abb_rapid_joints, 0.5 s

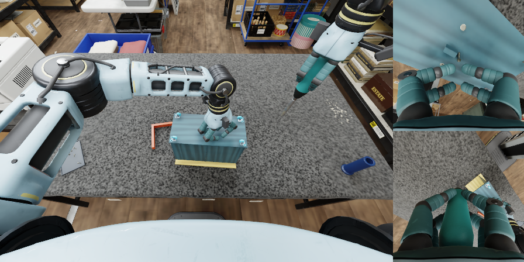R joints 104 63 -83 103 -79 107 88, 452 -294 1159, 1 0 -100, -71 71 -1, 7, tips 21 -11 128, 19 12 129, -19 7 128, -19 -10 128. L joints 89 4 -102 82 -80 75 13, 405 -76 949, -14 -7 -99, 45 -89 0, 8, tips 19 12 109, 19 -12 109, -19 -12 109, -19 12 109. Torso joints 754. Base. Head 0 58. Camera 123 -2 1440, 53 0 -85, 0 -100 0
T_ROB_R: MoveAbsJ [104.2,62.5,-82.6,103.1,-79.2,107.4,87.7], vmax, fine, tool0;
T_ROB_R: g_MoveTo 6.7;
T_ROB_R: Set_thumb [21.4,-10.8,127.9];
T_ROB_R: Set_index [18.6,12.1,129.1];
T_ROB_R: Set_middle [-18.6,6.9,127.5];
T_ROB_R: Set_ring [-18.6,-10.1,128.0];
T_ROB_L: MoveAbsJ [89.4,3.8,-102.5,82.2,-79.9,75.1,13.1], vmax, fine, tool0;
T_ROB_L: g_MoveTo 7.5;
T_ROB_L: Set_thumb [18.6,11.8,108.8];
T_ROB_L: Set_index [18.6,-11.9,109.1];
T_ROB_L: Set_middle [-18.6,-11.8,109.2];
T_ROB_L: Set_ring [-18.6,11.7,109.3];
Set_torso [754.3];
Set_base [0.0,0.0,0.0];
Set_head [0.1,58.1];

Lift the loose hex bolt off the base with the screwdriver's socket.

T_ROB_R: MoveAbsJ [104.3,62.5,-82.6,103.0,-79.2,107.5,87.7], vmax, fine, tool0;
T_ROB_R: g_MoveTo 0.0;
T_ROB_R: Set_thumb [18.4,8.1,117.8];
T_ROB_R: Set_index [18.6,-20.3,107.3];
T_ROB_R: Set_middle [-18.6,-20.0,108.2];
T_ROB_R: Set_ring [-18.6,18.3,109.1];
T_ROB_L: MoveAbsJ [88.2,3.4,-103.2,80.7,-80.5,74.5,10.9], vmax, fine, tool0;
T_ROB_L: g_MoveTo 7.6;
T_ROB_L: Set_thumb [18.6,11.4,108.8];
T_ROB_L: Set_index [18.6,-12.0,109.1];
T_ROB_L: Set_middle [-18.6,-11.9,109.1];
T_ROB_L: Set_ring [-18.6,11.8,109.2];
